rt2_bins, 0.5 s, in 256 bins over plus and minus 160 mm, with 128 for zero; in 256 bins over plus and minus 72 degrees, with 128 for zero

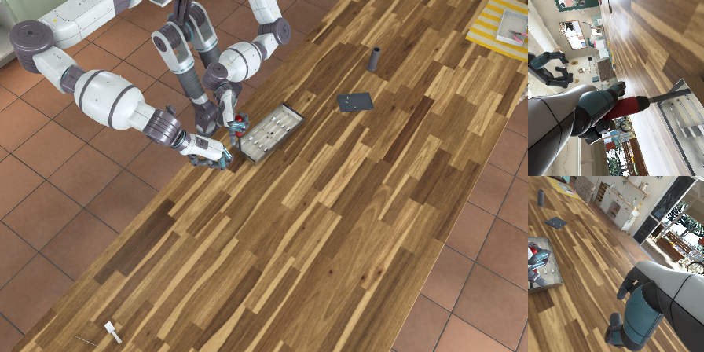R 558 -581 284, 0 0 -100, 86 51 0, 17, tips 25 32 133, 26 85 135, 9 55 93. L 532 -309 171, 88 27 -39, -32 95 -6, 0, tips 85 -117 98, 31 -41 84, 7 -42 71. Base. Camera 1125 -1093 1469, -30 42 -86, 82 58 0

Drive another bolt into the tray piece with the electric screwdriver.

0 128 128 128 128 128 128 218 128 128 128 128 128 128 128 128 128 140 127 127 128 140 128 255 128 128 128 128 128 128 128 128 128 128 128 128
